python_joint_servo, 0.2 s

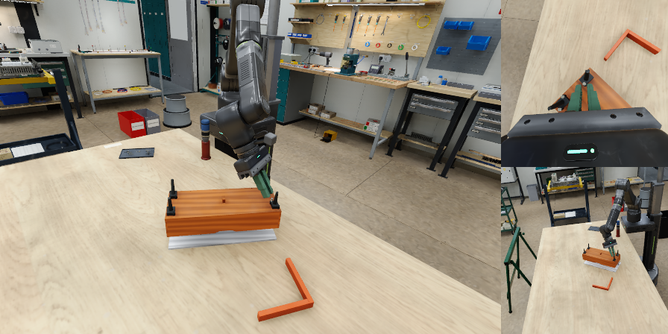R joints -55 56 70 40 43 -79, 384 540 152, -19 48 -86, 96 29 -6, 10. Torso joints 533. Base. Camera 852 920 552, -63 -61 -48, -72 69 7
arm.servo_j([-0.952, 0.982, 1.230, 0.696, 0.748, -1.374])
arm.gripper.move(0.010)
torso.move(0.533)
base.move(0.000, 0.000, 0.000)

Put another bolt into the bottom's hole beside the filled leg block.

arm.servo_j([-0.902, 0.938, 1.297, 0.739, 0.774, -1.313])
arm.gripper.move(0.021)
